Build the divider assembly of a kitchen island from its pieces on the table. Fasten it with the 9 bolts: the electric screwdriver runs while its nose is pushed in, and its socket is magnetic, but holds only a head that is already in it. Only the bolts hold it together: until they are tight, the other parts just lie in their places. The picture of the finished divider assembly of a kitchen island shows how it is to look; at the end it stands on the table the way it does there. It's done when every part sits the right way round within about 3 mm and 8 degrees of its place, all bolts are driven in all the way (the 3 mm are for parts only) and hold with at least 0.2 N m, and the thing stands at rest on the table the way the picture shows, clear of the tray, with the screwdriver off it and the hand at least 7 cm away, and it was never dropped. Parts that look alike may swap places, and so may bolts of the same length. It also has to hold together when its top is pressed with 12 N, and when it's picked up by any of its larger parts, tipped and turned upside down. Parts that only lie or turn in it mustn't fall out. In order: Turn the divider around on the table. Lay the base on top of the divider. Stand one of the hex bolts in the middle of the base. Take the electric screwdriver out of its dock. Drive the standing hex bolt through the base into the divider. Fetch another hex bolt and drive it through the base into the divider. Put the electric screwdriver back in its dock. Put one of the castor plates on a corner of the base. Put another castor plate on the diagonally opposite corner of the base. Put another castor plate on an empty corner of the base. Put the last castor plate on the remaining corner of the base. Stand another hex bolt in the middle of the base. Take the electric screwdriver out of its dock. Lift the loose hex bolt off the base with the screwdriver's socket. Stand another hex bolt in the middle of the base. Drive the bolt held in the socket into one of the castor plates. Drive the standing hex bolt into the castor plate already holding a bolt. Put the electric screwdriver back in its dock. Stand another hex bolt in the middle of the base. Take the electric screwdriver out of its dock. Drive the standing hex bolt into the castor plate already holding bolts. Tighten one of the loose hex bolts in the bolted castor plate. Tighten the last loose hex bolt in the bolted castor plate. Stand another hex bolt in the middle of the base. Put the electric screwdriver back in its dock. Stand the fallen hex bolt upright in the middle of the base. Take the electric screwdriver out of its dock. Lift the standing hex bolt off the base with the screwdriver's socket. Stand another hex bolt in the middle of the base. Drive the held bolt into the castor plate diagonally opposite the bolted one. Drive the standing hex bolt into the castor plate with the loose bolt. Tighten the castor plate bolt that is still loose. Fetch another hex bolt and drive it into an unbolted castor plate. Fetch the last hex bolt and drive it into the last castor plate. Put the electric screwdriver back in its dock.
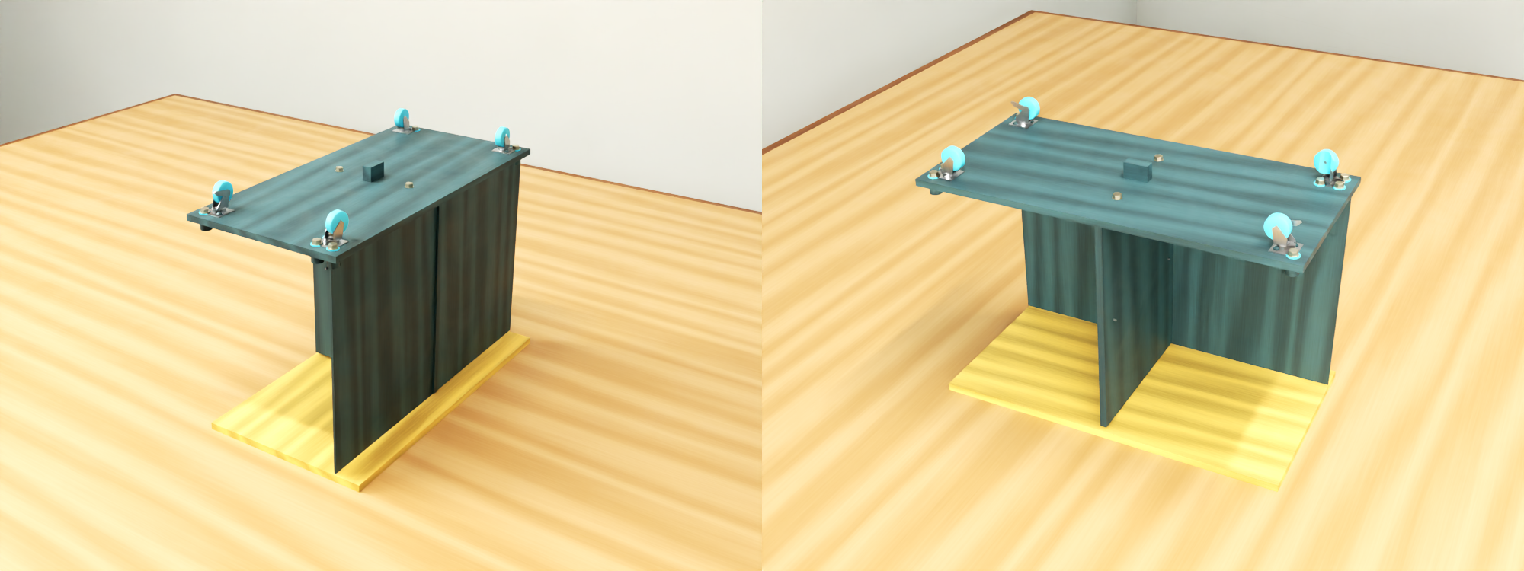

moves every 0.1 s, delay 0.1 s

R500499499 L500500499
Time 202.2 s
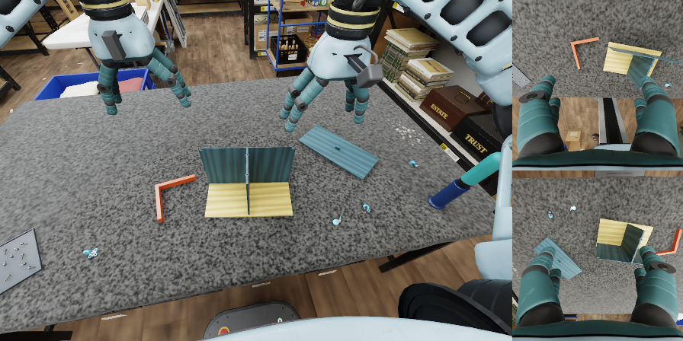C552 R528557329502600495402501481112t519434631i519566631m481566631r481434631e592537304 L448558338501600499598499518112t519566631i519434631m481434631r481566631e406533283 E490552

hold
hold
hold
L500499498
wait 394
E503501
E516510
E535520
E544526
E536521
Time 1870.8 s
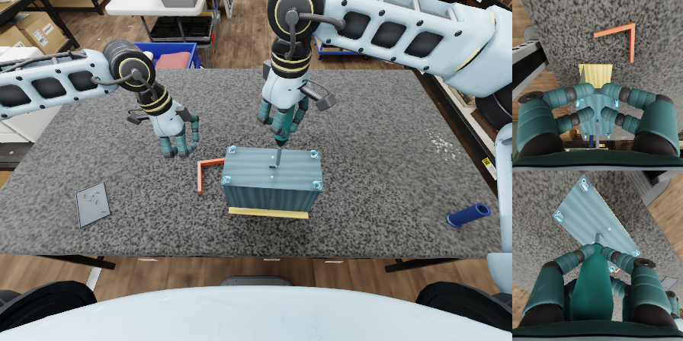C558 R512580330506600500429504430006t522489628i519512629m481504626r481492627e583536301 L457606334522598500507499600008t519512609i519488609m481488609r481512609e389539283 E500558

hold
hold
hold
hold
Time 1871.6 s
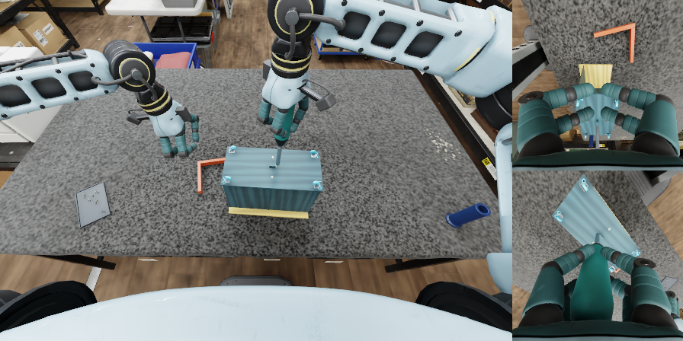C558 R512580330506600500429504430006t522489628i519512629m481504626r481492627e583536301 L457606334522598500507499600008t519512609i519488609m481488609r481512609e389539283 E500558

R500497499
hold
hold
R500497499
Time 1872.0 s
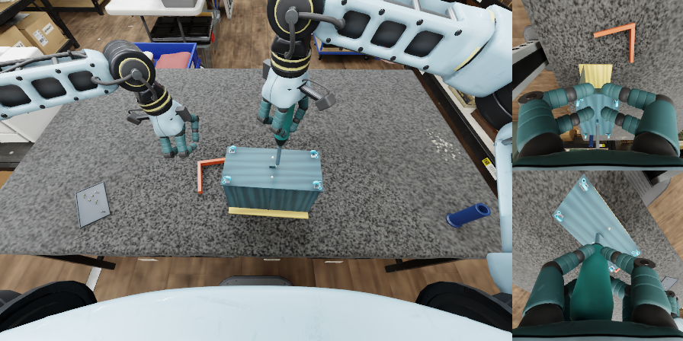C558 R512579330506600500429504430006t522489628i519512629m481504626r481492627e582535301 L457606334522598500507499600008t519512609i519488609m481488609r481512609e389539283 E500558

hold
R499498499
hold
hold
hold
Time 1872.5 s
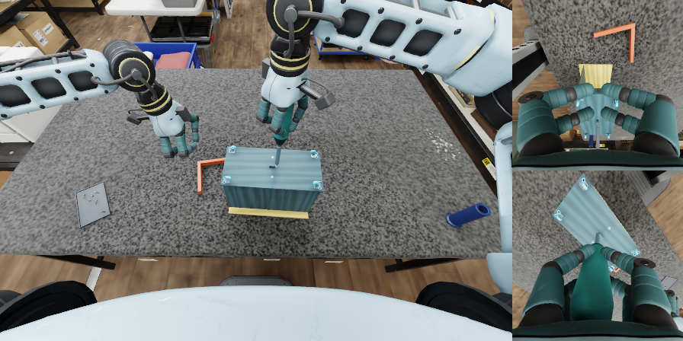C558 R511579330506600500429504430006t522489628i519512629m481504626r481492627e582535301 L457606334522598500507499600008t519512609i519488609m481488609r481512609e389539283 E500558

R501498498
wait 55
R501500499
hold
hold
R500500498
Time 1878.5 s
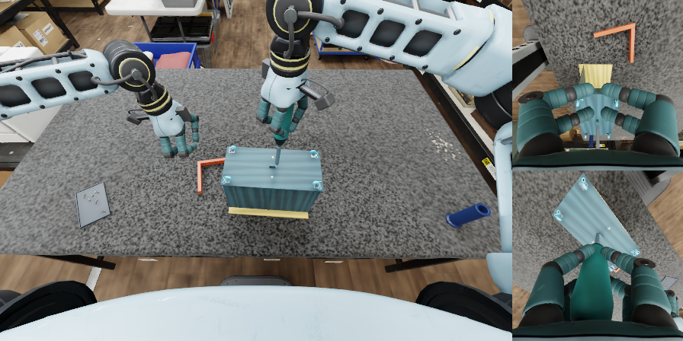C558 R511579330506600500429504430006t522489628i519512629m481504626r481492627e582535301 L457606334522598500507499600008t519512609i519488609m481488609r481512609e389539283 E500558

hold
hold
hold
hold
hold
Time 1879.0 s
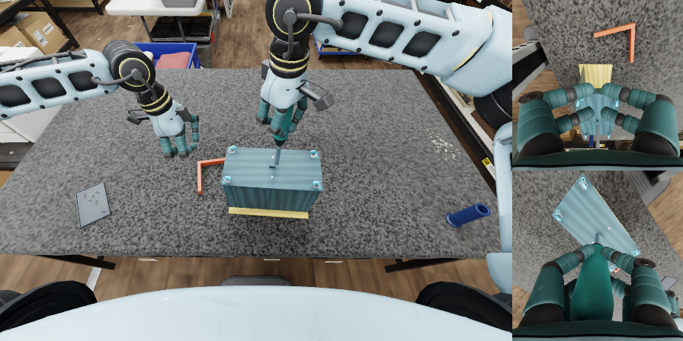C558 R511580330506600500429504430006t522489628i519512629m481504626r481492627e582536301 L457606334522598500507499600008t519512609i519488609m481488609r481512609e389539283 E500558

hold
hold
hold
hold
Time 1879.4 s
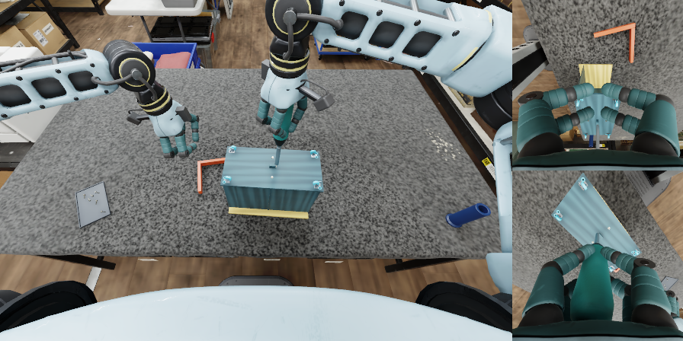C558 R511580330506600500429504430006t522489628i519512629m481504626r481492627e582536301 L457606334522598500507499600008t519512609i519488609m481488609r481512609e389539283 E500558

hold
hold
hold
hold
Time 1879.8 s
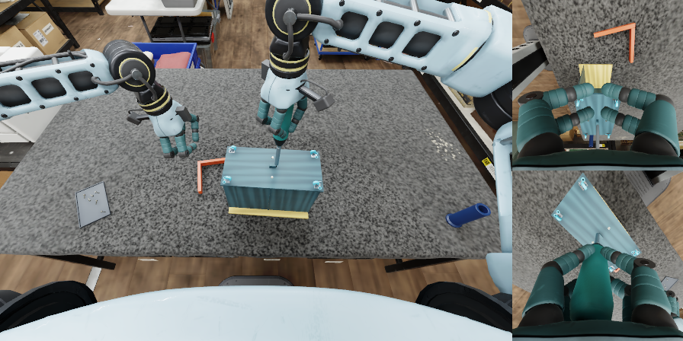C558 R511580330506600500429504430006t522489628i519512629m481504626r481492627e582536301 L457606334522598500507499600008t519512609i519488609m481488609r481512609e389539283 E500558

R501497499
hold
hold
R501497498
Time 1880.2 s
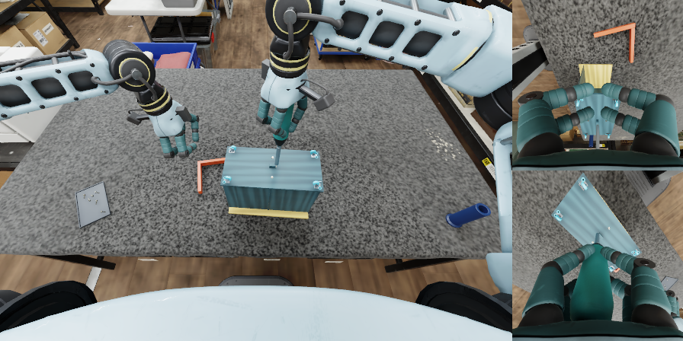C558 R511580330506600500429504430006t522489628i519512629m481504626r481492627e582536301 L457606334522598500507499600008t519512609i519488609m481488609r481512609e389539283 E500558

hold
hold
hold
hold
R501499498
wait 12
R501499499
hold
R501500499
hold
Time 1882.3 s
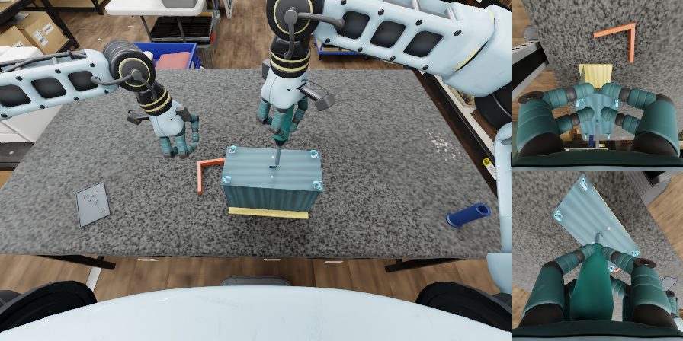C558 R511580330506600500429504430006t522489628i519512629m481504626r481492627e582536301 L457606334522598500507499600008t519512609i519488609m481488609r481512609e389539283 E500558

hold
hold
hold
hold
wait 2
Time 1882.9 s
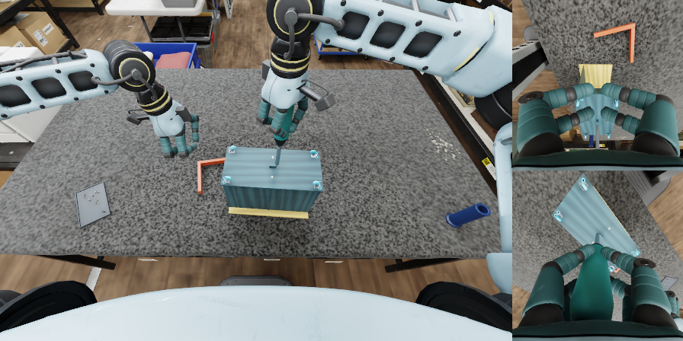C558 R511580330506600500429504430006t522489628i519512629m481504626r481492627e582536301 L457606334522598500507499600008t519512609i519488609m481488609r481512609e389539283 E500558

hold
hold
hold
hold
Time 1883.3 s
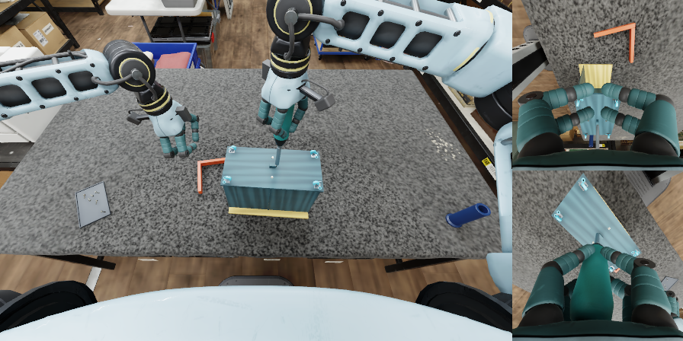C558 R511580330506600500429504430006t522489628i519512629m481504626r481492627e582536301 L457606334522598500507499600008t519512609i519488609m481488609r481512609e389539283 E500558

hold
hold
hold
hold
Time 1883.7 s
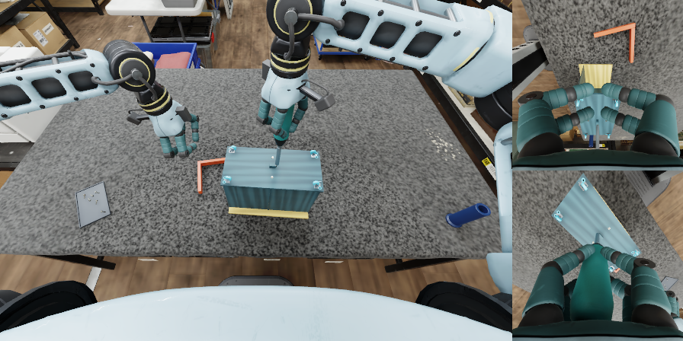C558 R511580330506600500429504430006t522489628i519512629m481504626r481492627e582536301 L457606334522598500507499600008t519512609i519488609m481488609r481512609e389539283 E500558

hold
R501498498
R501497499
hold
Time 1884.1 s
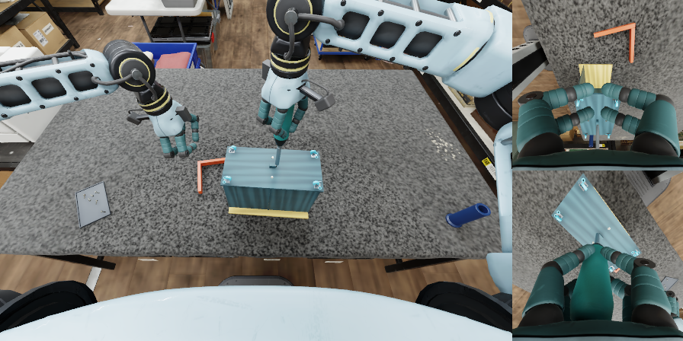C558 R511580330506600500429504430006t522489628i519512629m481504626r481492627e582536301 L457606334522598500507499600008t519512609i519488609m481488609r481512609e389539283 E500558

R500497499
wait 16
R501499499
hold
R501500499
hold
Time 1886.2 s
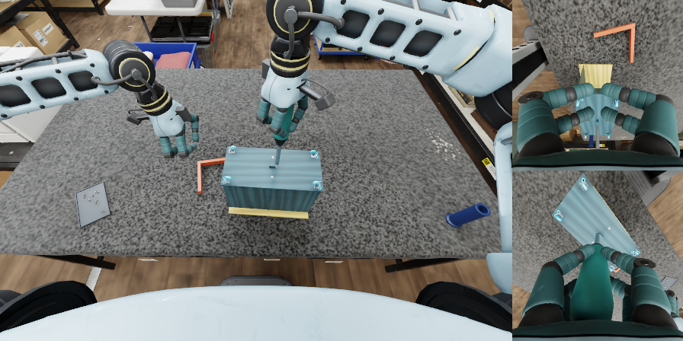C558 R511579330506600500429504430006t522489628i519512629m481504626r481492627e582535301 L457606334522598500507499600008t519512609i519488609m481488609r481512609e389539283 E500558

hold
hold
hold
hold
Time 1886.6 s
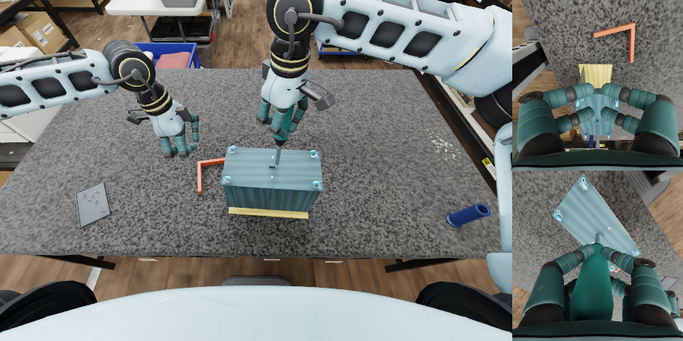C558 R511580330506600500429504430006t522489628i519512629m481504626r481492627e582536301 L457606334522598500507499600008t519512609i519488609m481488609r481512609e389539283 E500558

hold
hold
hold
hold
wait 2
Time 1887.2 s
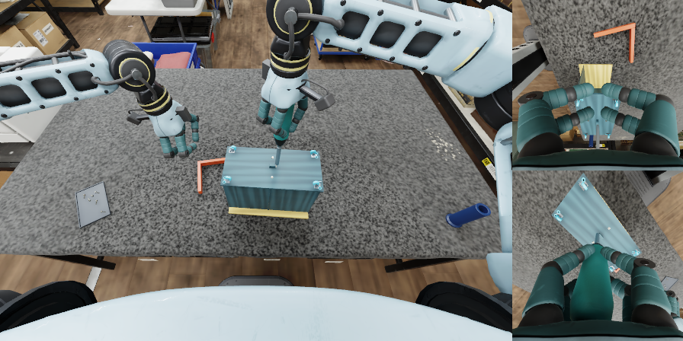C558 R511580330506600500429504430006t522489628i519512629m481504626r481492627e582536301 L457606334522598500507499600008t519512609i519488609m481488609r481512609e389539283 E500558

hold
hold
hold
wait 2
R500497498
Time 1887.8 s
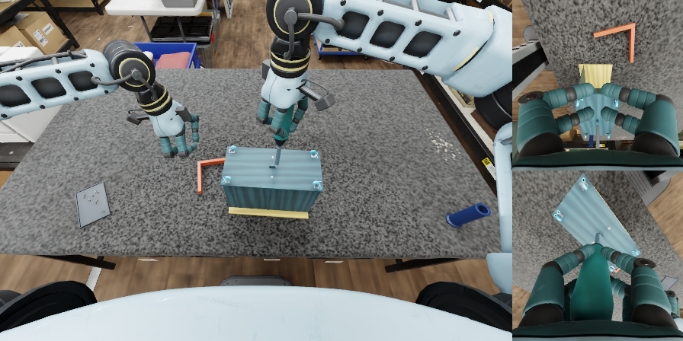C558 R511580330506600500429504430006t522489628i519512629m481504626r481492627e582536301 L457606334522598500507499600008t519512609i519488609m481488609r481512609e389539283 E500558

hold
hold
hold
R501498498
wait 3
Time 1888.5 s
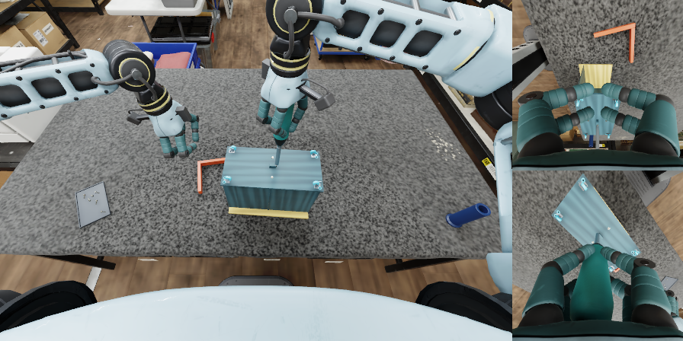C558 R511579329506600500429504430006t522489628i519512629m481504626r481492627e582535301 L457606334522598500507499600008t519512609i519488609m481488609r481512609e389539283 E500558

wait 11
R500499499
hold
R501500499
hold
hold
R501499498
hold
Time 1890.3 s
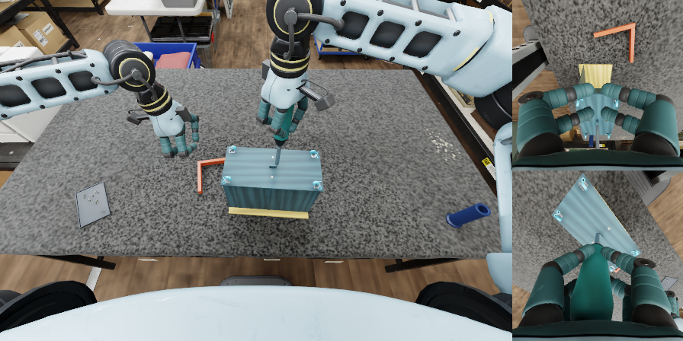C558 R511580330506600500429504430006t522489628i519512629m481504626r481492627e582536301 L457606334522598500507499600008t519512609i519488609m481488609r481512609e389539283 E500558

hold
hold
hold
hold
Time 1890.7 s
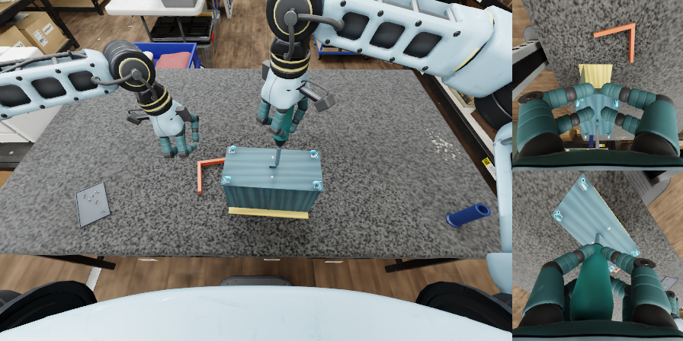C558 R511580330506600500429504430006t522489628i519512629m481504626r481492627e582536301 L457606334522598500507499600008t519512609i519488609m481488609r481512609e389539283 E500558

hold
hold
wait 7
R500499499
R499500499
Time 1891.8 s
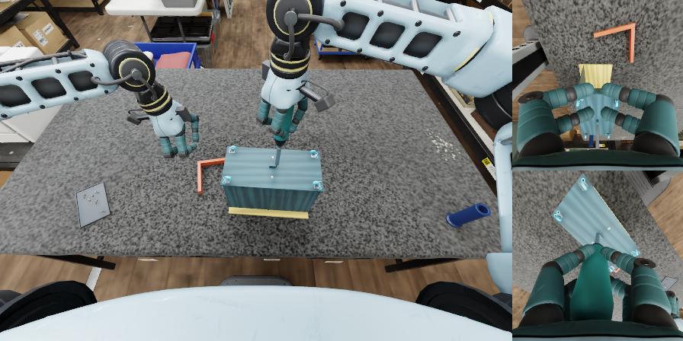C558 R511580330506600500429504430006t522489628i519512629m481504626r481492627e582536301 L457606334522598500507499600008t519512609i519488609m481488609r481512609e389539283 E500558

hold
R499499499
R499499499
R499500499
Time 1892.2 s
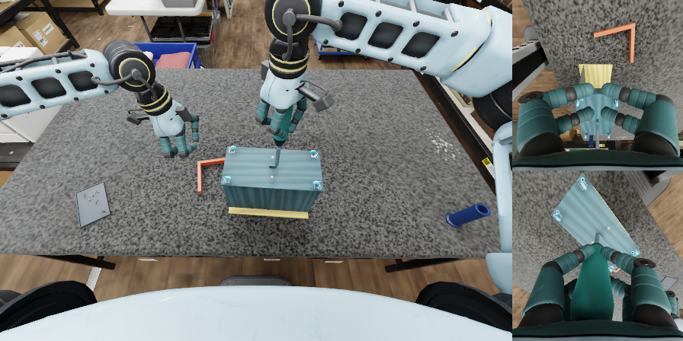C558 R511580330506600500429504430006t522489628i519512629m481504626r481492627e582536301 L457606334522598500507499600008t519512609i519488609m481488609r481512609e389539283 E500558

R500501499
R500502499
R500503498500500501500
R500504499
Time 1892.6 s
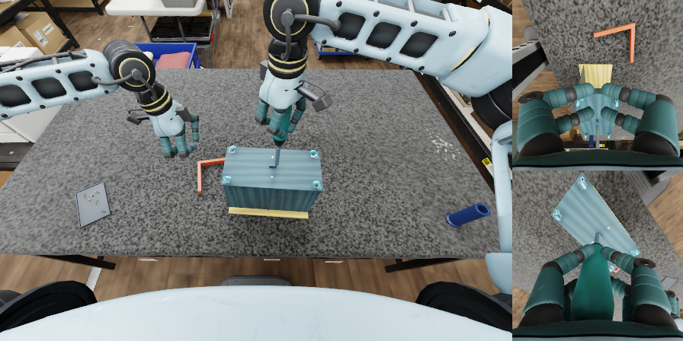C558 R511580330506600500429504430006t522489628i519512629m481504626r481492627e581536301 L457606334522598500507499600008t519512609i519488609m481488609r481512609e389539283 E500558

R501505499
R501505499
hold
hold
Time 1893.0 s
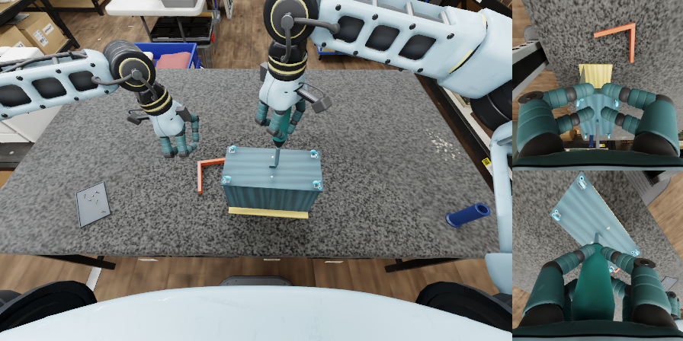C558 R511581330506600500429504430006t522489628i519512629m481504626r481492627e582536302 L457606334522598500507499600008t519512609i519488609m481488609r481512609e389539283 E500558

hold
hold
hold
hold
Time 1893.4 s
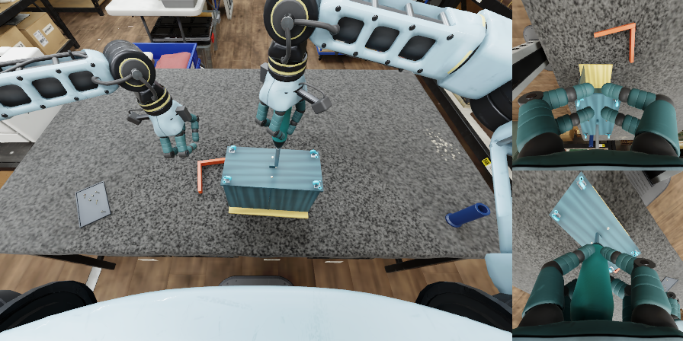C558 R511581330506600499429504429006t522489628i519511629m481504626r481492627e582536302 L457606334522598500507499600008t519512609i519488609m481488609r481512609e389539283 E500558

hold
hold
hold
hold
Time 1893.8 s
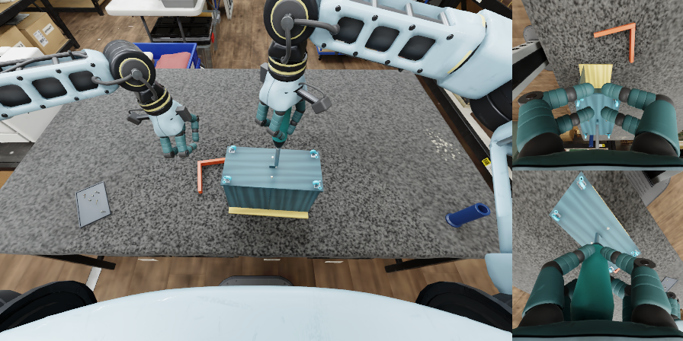C558 R511581330506600499429504429006t522489628i519511629m481504626r481492627e582536302 L457606334522598500507499600008t519512609i519488609m481488609r481512609e389539283 E500558

hold
hold
R501501500
R502500499
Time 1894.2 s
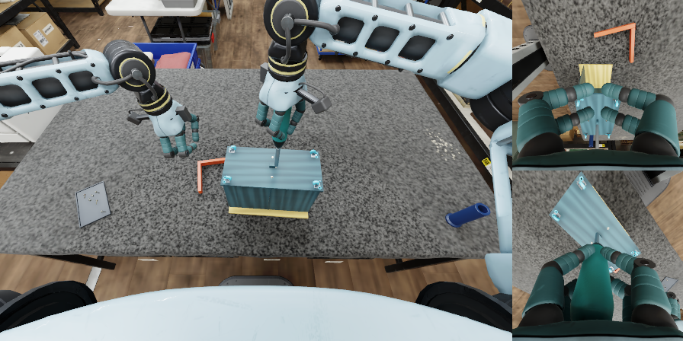C558 R511581330506600499429504429006t522489628i519511629m481504626r481492627e582536302 L457606334522598500507499600008t519512609i519488609m481488609r481512609e389539283 E500558

R503498499
R503497499
R503497499
R502498499
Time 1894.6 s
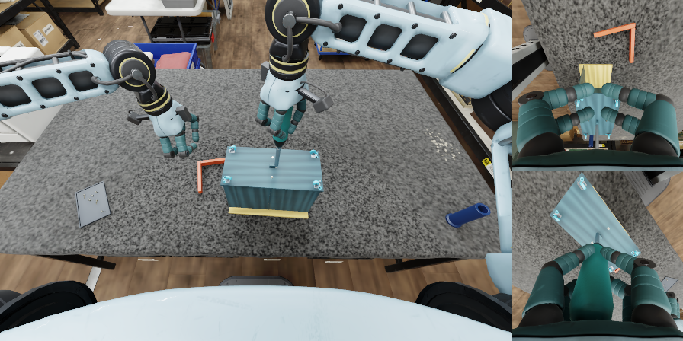C558 R511580330506600499429504429006t522489628i519511629m481504626r481492627e582536301 L457606334522598500507499600008t519512609i519488609m481488609r481512609e389539283 E500558

hold
hold
hold
hold
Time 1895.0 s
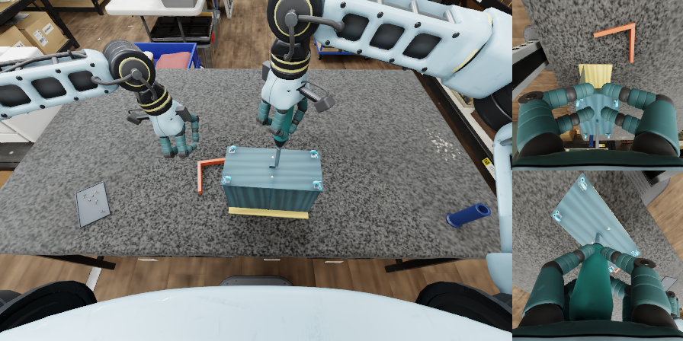C558 R511580330505600499429503430006t522489628i519511629m481504626r481492627e583536301 L457606334522598500507499600008t519512609i519488609m481488609r481512609e389539283 E500558

hold
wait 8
R501498499
R500493499
R500487498
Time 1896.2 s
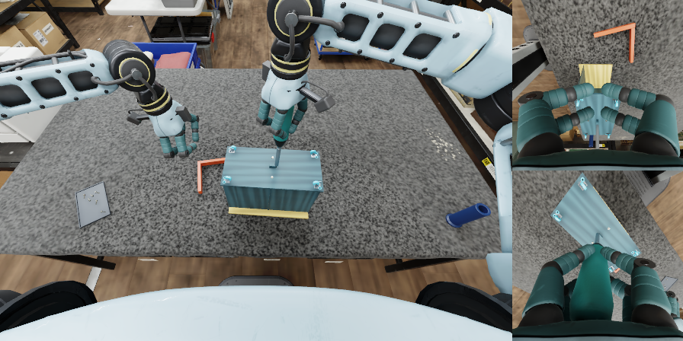C558 R511580330505600499429503430006t522489628i519511629m481504626r481492627e583536301 L457606334522598500507499600008t519512609i519488609m481488609r481512609e389539283 E500558

R492483496
R483482493
R472485490
R465488487
